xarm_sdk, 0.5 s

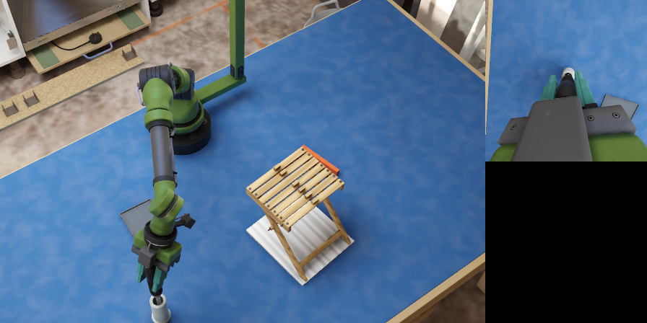R 465 -355 214, 13 -36 -92, -92 -40 2, 32. Camera 1139 -574 1605, -48 33 -81, 57 82 0
arm.set_servo_cartesian([465.5, -354.8, 213.6, 178.6, -22.7, -66.2])
arm.set_gripper_position(289)

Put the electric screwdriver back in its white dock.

arm.set_servo_cartesian([465.1, -354.0, 179.3, 178.5, -22.6, -66.1])
arm.set_gripper_position(4)
